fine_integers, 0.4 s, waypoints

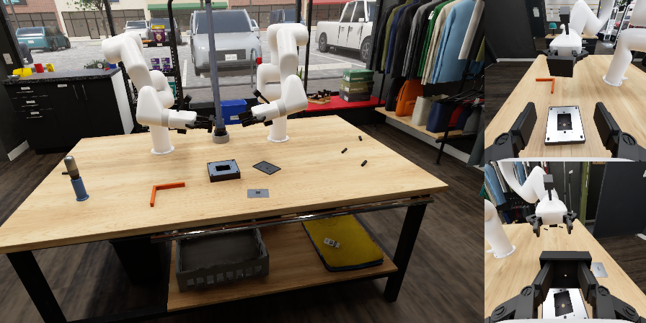R 401 -84 253, 16 97 -17, 99 -16 -3, 44. L 394 74 251, -1 -98 -22, -100 1 0, 82. Camera 1522 -112 629, -88 14 -45, 17 98 -4
40112,-8448,25279,-14717,-12185,-12131,4431,39378,7381,25099,13657,-13685,10902,8163

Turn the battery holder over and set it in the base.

39930,-6927,22721,-18282,-11933,-11891,4492,39452,12784,21478,15779,-15822,9178,4163
